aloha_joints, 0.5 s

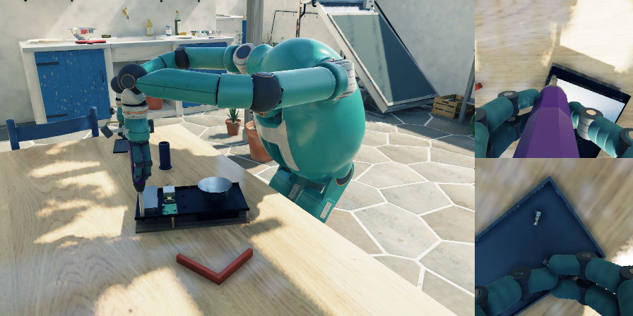R joints 68 83 -59 77 93 -78 153, 492 -499 23, -7 0 -100, -79 -61 6, 0, tips 0 -6 129, 12 4 130, -12 4 130. L joints 107 42 -68 56 -94 94 -55, 651 158 174, 4 2 -100, -4 -100 -2, 22, tips 0 19 145, 12 -21 146, -12 -19 146. Torso joints 422. Base. Camera 892 1031 590, -48 -78 -39, -86 52 1
[1.862, 0.727, -1.186, 0.975, -1.640, 1.643, -0.967, 0.17, 0.000, 0.019, 0.145, 0.012, -0.021, 0.146, -0.012, -0.019, 0.146, 1.180, 1.443, -1.038, 1.340, 1.621, -1.357, 2.665, 0.00, 0.000, -0.006, 0.129, 0.012, 0.004, 0.130, -0.012, 0.004, 0.130, 0.422, 0.000, 0.000, 0.000]

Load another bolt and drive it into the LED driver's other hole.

[1.854, 0.726, -1.189, 0.974, -1.642, 1.636, -0.969, 0.06, 0.000, 0.003, 0.139, 0.012, -0.005, 0.140, -0.012, -0.007, 0.142, 1.186, 1.442, -0.914, 1.370, 1.851, -1.412, 2.394, 0.00, 0.000, -0.004, 0.128, 0.012, 0.003, 0.129, -0.012, 0.003, 0.129, 0.422, 0.000, 0.000, 0.000]
